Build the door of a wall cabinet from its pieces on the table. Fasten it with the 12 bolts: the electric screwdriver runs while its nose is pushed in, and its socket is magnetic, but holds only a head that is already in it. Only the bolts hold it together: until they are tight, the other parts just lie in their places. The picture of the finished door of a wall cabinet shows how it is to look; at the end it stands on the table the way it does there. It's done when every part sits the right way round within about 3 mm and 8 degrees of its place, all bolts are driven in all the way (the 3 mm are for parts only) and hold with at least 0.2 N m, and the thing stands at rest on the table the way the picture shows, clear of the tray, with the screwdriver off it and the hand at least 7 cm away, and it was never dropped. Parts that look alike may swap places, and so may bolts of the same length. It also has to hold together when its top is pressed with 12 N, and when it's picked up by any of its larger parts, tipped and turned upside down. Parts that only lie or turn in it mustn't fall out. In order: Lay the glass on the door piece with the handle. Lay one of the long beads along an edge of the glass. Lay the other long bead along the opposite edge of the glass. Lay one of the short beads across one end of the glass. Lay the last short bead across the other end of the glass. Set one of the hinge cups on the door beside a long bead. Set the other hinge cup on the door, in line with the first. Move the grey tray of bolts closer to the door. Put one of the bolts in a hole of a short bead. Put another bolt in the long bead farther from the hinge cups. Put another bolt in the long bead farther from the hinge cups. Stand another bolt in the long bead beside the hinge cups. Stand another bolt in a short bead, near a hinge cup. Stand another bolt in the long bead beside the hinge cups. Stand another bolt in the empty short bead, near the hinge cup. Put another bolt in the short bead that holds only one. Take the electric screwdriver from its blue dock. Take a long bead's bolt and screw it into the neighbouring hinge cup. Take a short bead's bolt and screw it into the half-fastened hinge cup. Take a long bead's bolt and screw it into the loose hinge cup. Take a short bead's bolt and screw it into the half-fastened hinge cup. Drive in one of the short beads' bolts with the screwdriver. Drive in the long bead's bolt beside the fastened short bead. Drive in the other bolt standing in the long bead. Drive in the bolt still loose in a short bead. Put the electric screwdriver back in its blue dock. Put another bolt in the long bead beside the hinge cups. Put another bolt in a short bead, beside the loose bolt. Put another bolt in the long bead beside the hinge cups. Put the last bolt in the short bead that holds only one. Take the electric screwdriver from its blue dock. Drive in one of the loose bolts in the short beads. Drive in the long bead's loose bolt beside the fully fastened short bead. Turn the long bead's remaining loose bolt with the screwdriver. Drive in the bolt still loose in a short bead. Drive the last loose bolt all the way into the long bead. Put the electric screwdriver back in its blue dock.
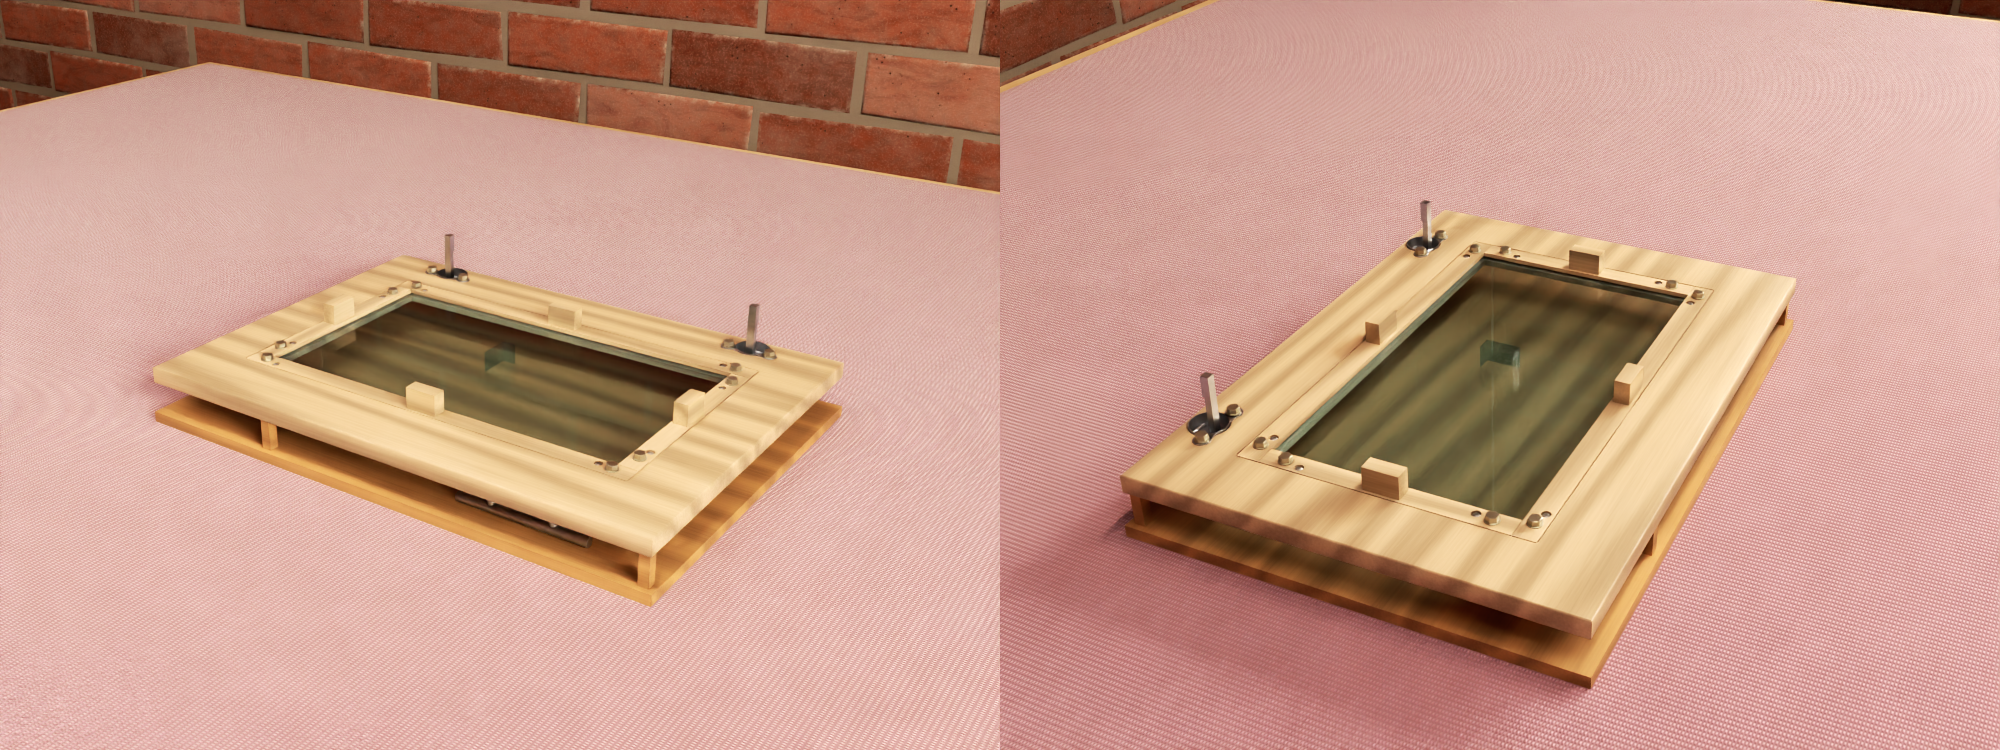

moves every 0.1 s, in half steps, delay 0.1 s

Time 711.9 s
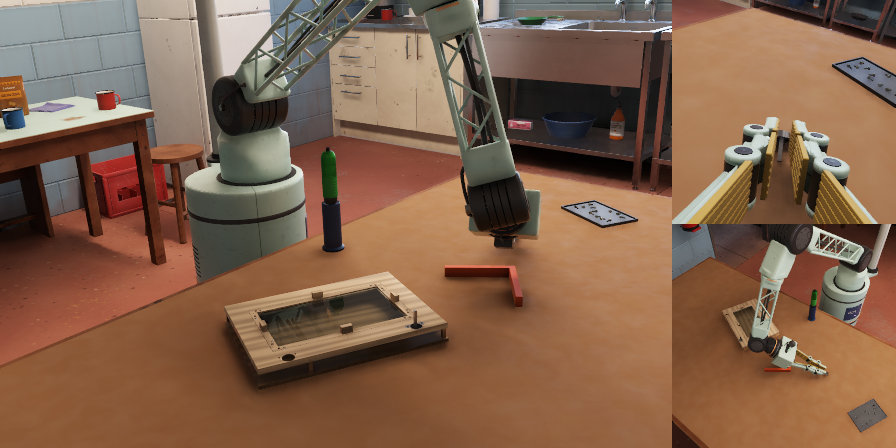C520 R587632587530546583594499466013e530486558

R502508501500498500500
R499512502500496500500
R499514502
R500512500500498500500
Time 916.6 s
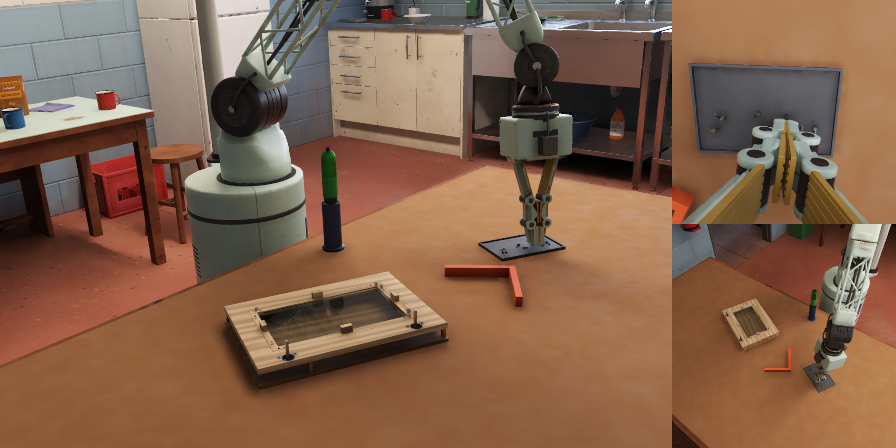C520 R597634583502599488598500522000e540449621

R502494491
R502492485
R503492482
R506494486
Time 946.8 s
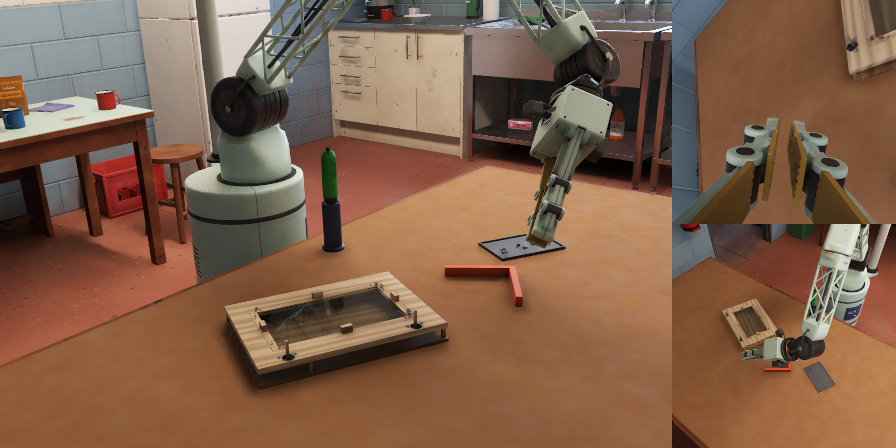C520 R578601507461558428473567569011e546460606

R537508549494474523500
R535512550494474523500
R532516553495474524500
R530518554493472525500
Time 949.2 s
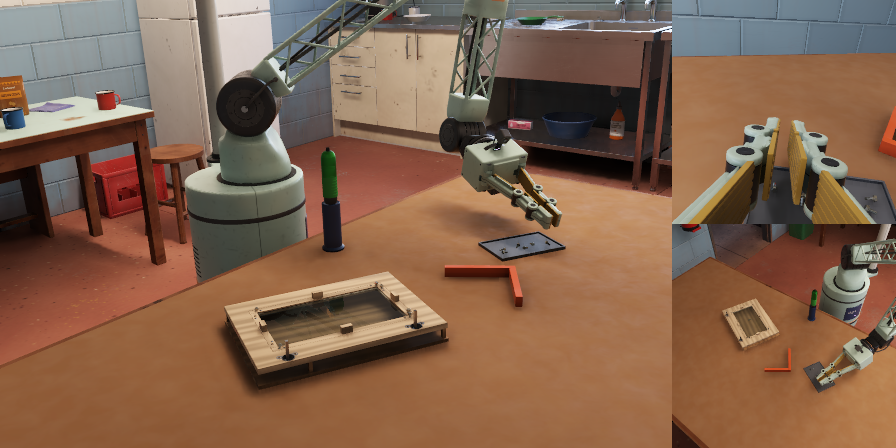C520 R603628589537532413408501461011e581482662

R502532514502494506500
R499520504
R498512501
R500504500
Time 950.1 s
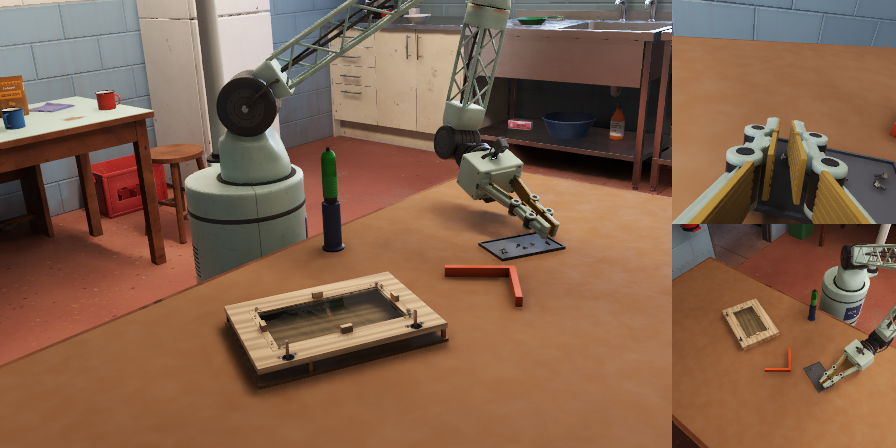C520 R603633591539534414409499458011e584487662

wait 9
R498502501
R496504501
R496508501
R496512501
R496512501
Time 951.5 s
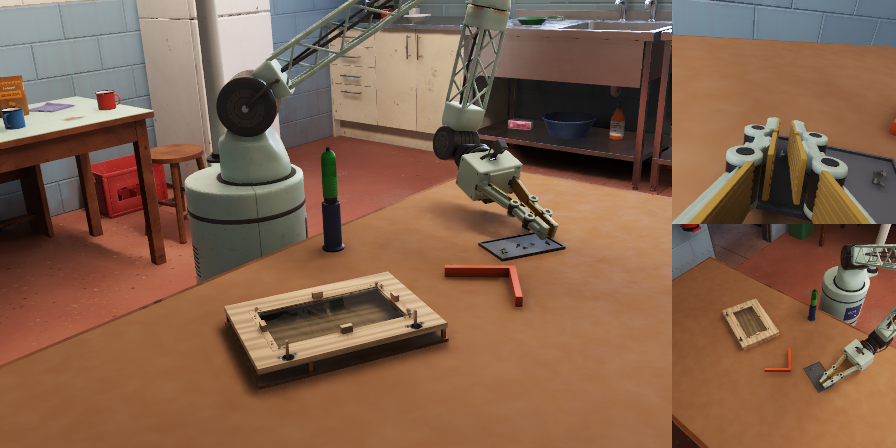C520 R602634591539534414409499458011e585488663

R498510501
R500508500
R500508500
hold
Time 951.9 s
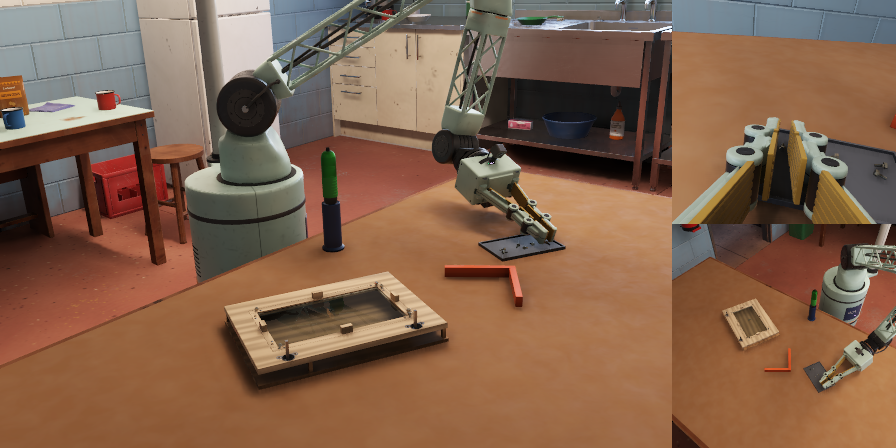C520 R602636591539534414409499458011e586491663

R502504499
hold
hold
hold
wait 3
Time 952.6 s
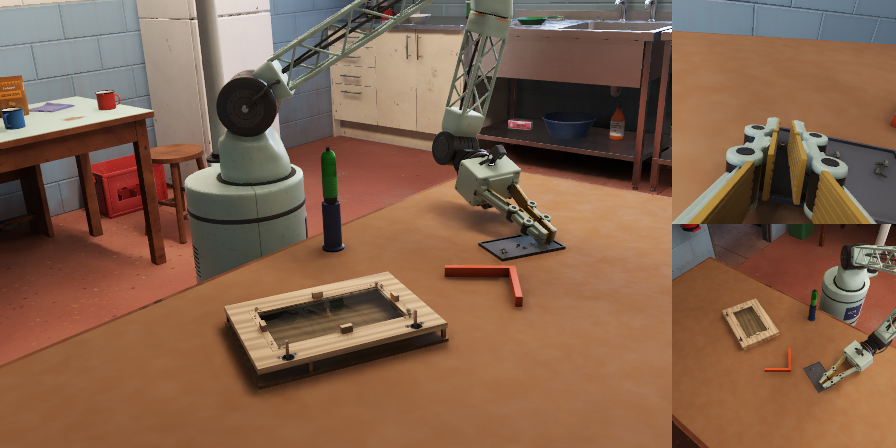C520 R602637591539533414409499459011e587491663

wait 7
R501502498
hold
hold
hold
R500502500500500500495
R500502500500500500495
R500502500500500500495
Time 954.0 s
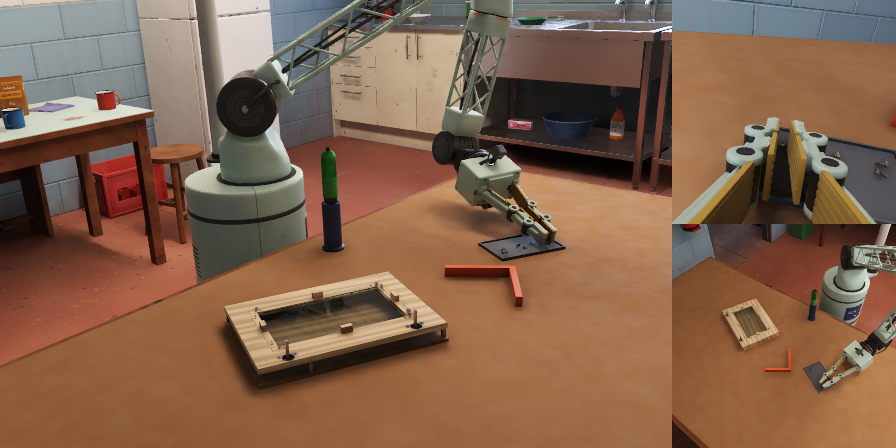C520 R602637591539533414409499459008e587491663

hold
hold
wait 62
R501496498
R499488496
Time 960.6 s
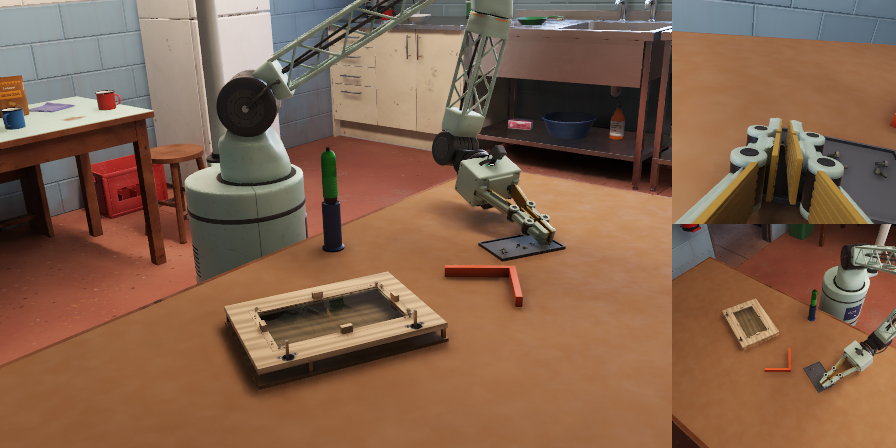C520 R602637591539533414409499459006e587491663

R498474486501504498500
R497462470500510492500
R497460449500520487500
R496466430501528483500
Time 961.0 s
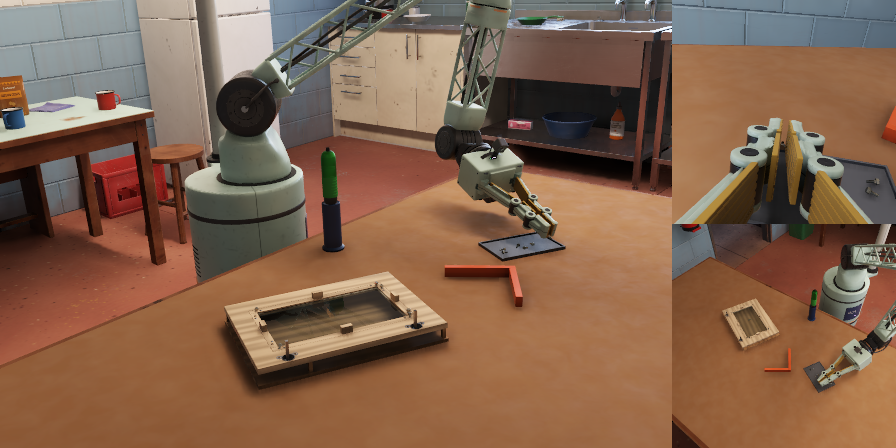C520 R601629584534532411406504466006e582484658

R495470420501530481500
R494468416501532481500
R493468421503532482500
R491472426503532482500
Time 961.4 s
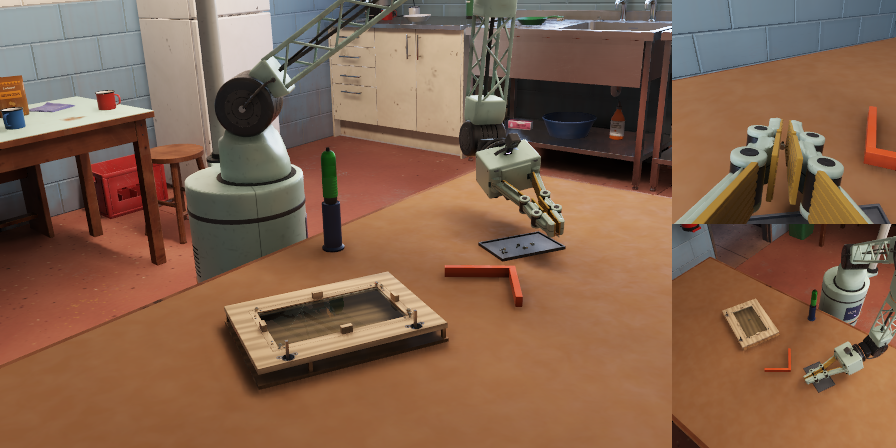C520 R600624569519530406402516486006e579481650

R487472427503532480500
R486472429503532480500
R483472428505530480500
R483474428505530480500
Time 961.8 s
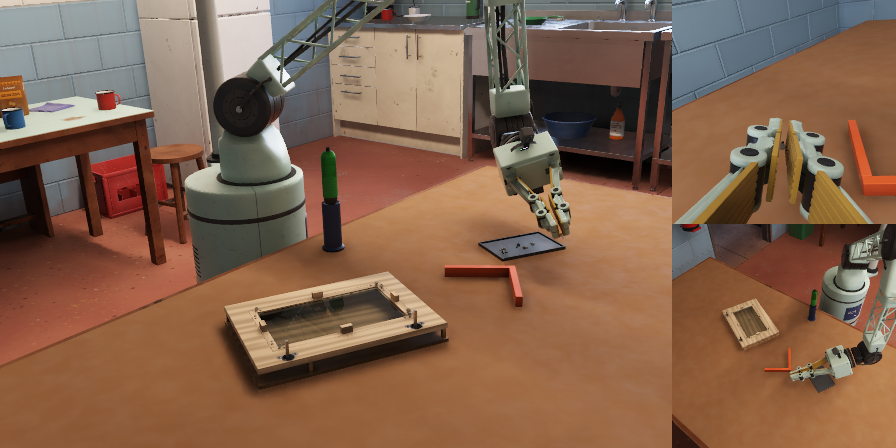C520 R597617551498532405406531512006e572474637

R481474428505530480500
R480476433506530479500
R477476434506528477500
R477476436506528477500
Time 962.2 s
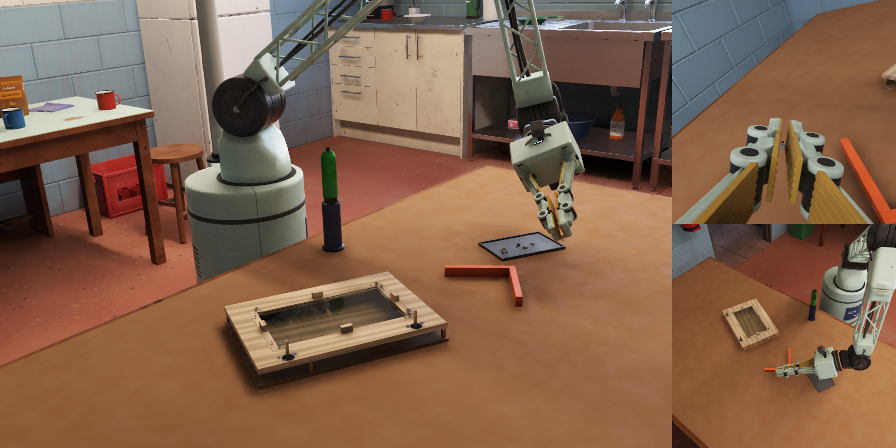C520 R593612538484537408416543532006e567471630

R475480436505528480500
R475484436506528479500
R474484439506528477500
R471480442506528477500
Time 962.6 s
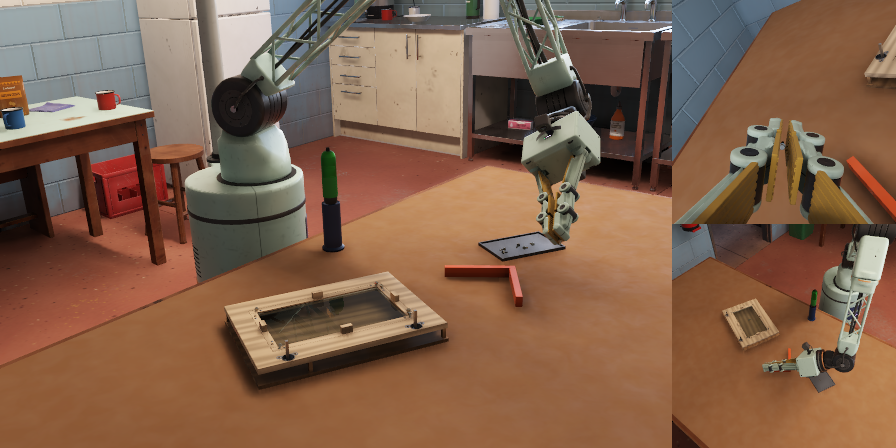C520 R588608524470545416433553552006e560467620

R469482444506526477500
R465486446508526477500
R462488449508526477500
R460486447508526477500
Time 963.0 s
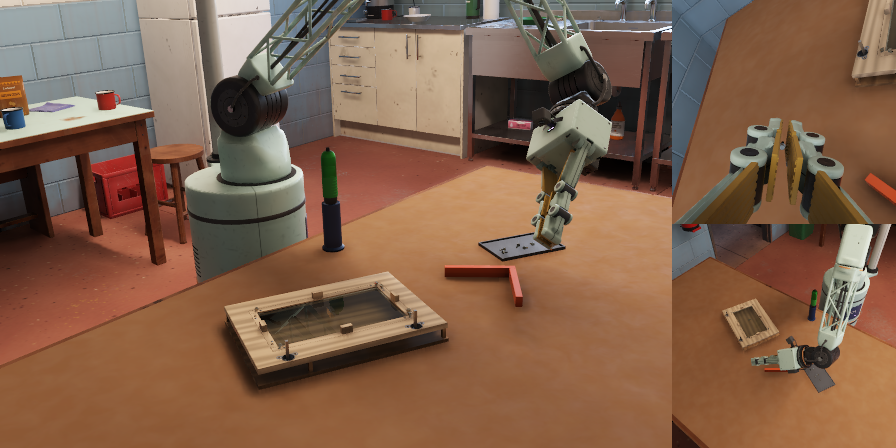C520 R581605512462555425455559567006e552463610

R456488450506526477500
R455492453506526477500
R456494457508526477500
R452494458508526477500
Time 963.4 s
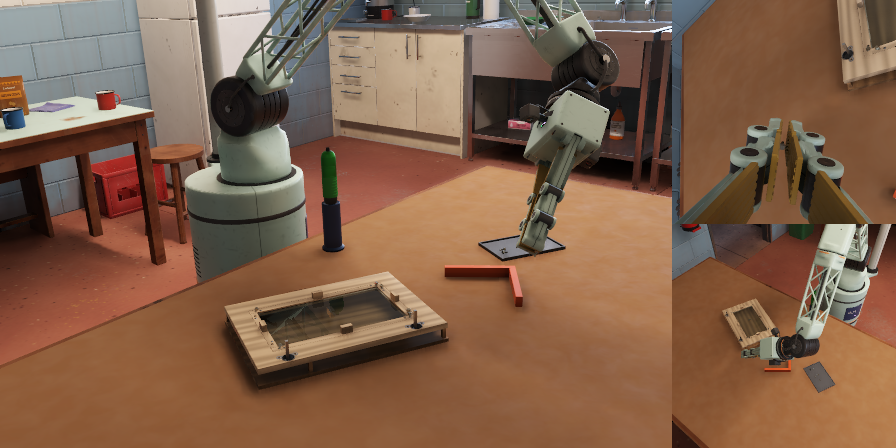C520 R570603501458566438483561577006e540459600

R450494458508526477500
R450496458508526477500
R445496462508528477500
R441498463506528477500
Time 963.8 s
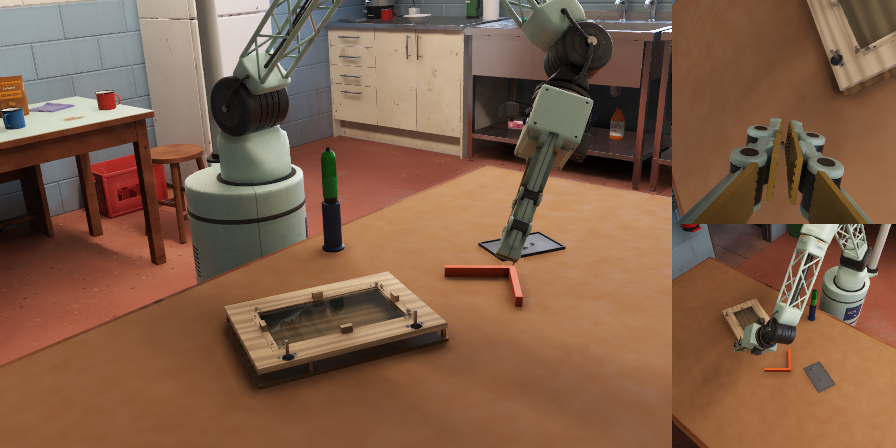C520 R561602493459576449506558581006e532456594

R436500467506528477500
R435504471508528477500
R434506475508528477500
R433506478506528477500
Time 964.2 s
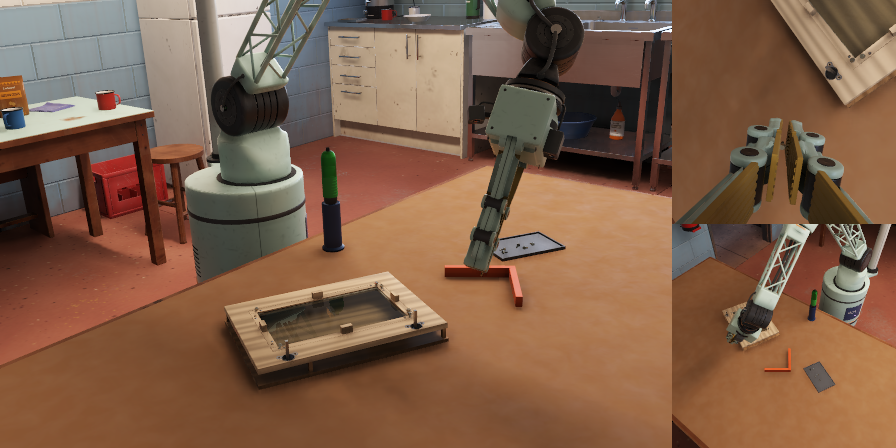C520 R547602486463584462533551580006e521453586

R431506478506530477500
R430508481506530479500
R428512483506530479500
R424512489506530479500
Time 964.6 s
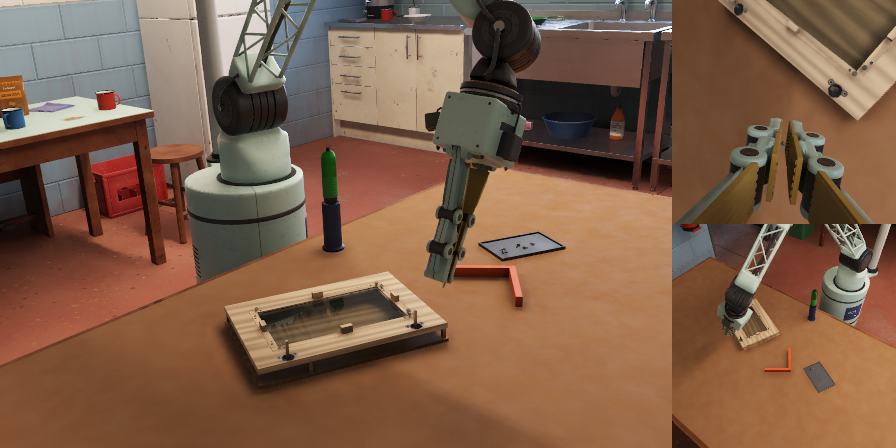C520 R530604481471592474560539570006e505450579

R420512490506530479500
R416512489505530480500
R414512492505532482500
R415514496505532482500
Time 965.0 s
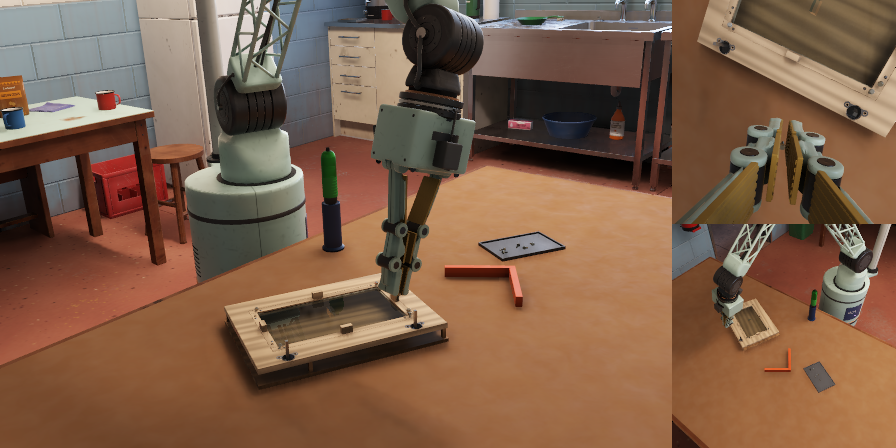C520 R515607479479596482578528557006e494448575

R418518497505532482500
R418518499504532484500
R417520501504532484500
R418520503504532484500
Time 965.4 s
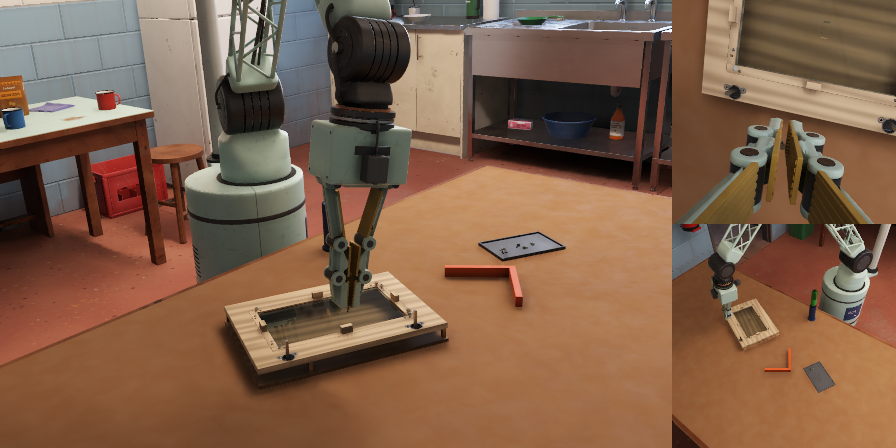C520 R497610479488599489592515537006e481446571

R412522505504532486500
R410524506504532486500
R415524508505530488500
R428526511505526490500
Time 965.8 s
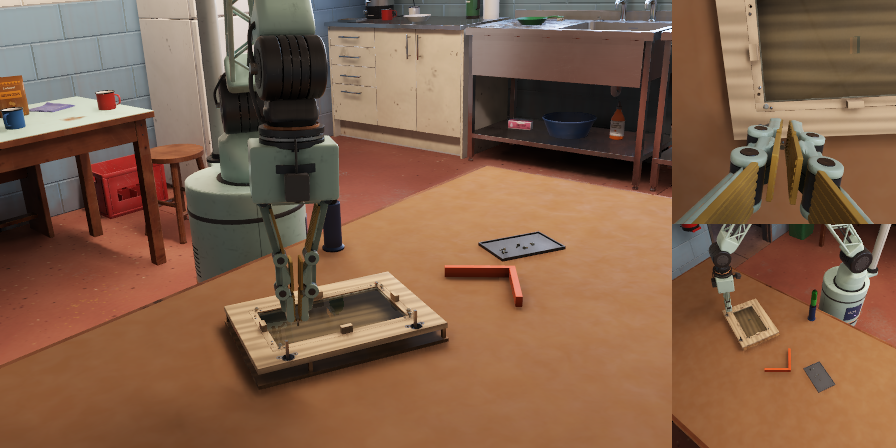C520 R476616480499600494599502511006e463446567

R454524507503518495500
R478520502502510499500
R494512502
hold
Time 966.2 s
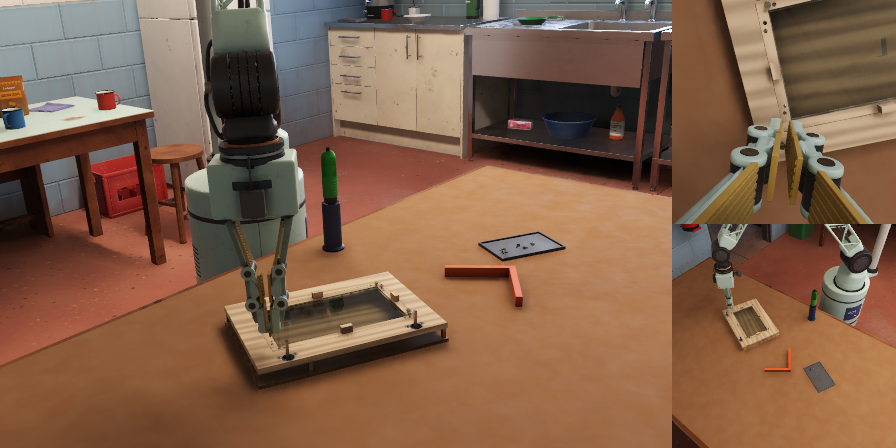C520 R470620481502600496600498502006e459448564

hold
hold
hold
hold
hold
